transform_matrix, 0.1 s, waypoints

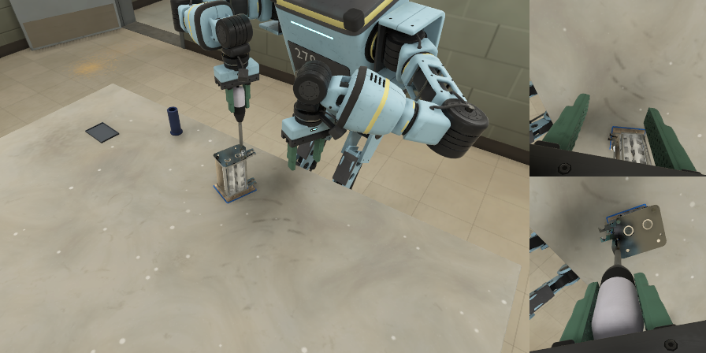R 427 3 291, 0 1 -100, 98 -21 -1, 36. L 440 279 272, 0 -1 -100, 97 -24 0, 60. Base. Camera 964 744 853, -48 -56 -67, -76 65 0
right matrix: 0.208 0.978 -0.003 0.427 0.978 -0.208 0.013 0.003 0.012 -0.005 -1.000 0.291; gripper: 0.036
left matrix: 0.238 0.971 0.002 0.440 0.971 -0.238 -0.009 0.279 -0.008 0.004 -1.000 0.272; gripper: 0.060
base: 0.000 0.000 0.000

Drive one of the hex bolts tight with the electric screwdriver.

right matrix: 0.220 0.976 0.001 0.427 0.976 -0.220 0.008 0.003 0.008 -0.001 -1.000 0.285; gripper: 0.026
left matrix: 0.238 0.971 0.002 0.439 0.971 -0.238 -0.008 0.279 -0.008 0.004 -1.000 0.271
